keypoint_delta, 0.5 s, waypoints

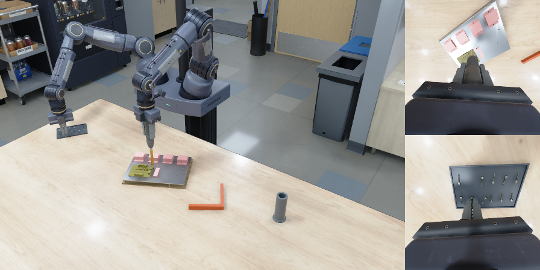R -695 992 1560, 0 100 0, 93 0 38, 2. L -227 808 1259, -1 100 -1, 72 0 -69, 31. Base. Camera 1007, -1 54 84, 100 2 0

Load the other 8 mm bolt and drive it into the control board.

R505478496516500505509498499 L495482505478501521523500478 B500500500
